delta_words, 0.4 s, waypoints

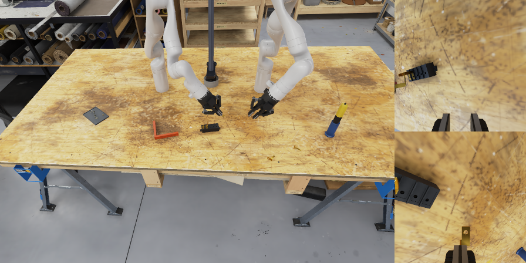R 64 829 916, 57 82 -3, 68 -45 58, 0. L 240 817 880, -54 84 5, 82 54 -19, 22. Camera 965, -4 73 69, 100 5 0

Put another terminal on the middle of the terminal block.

R left 8 down 2 away 3 tipnear 15 ccw 27 tipleft 8 L right 88 down 19 near 41 tipnear 4 cw 5 tipright 14 open 1
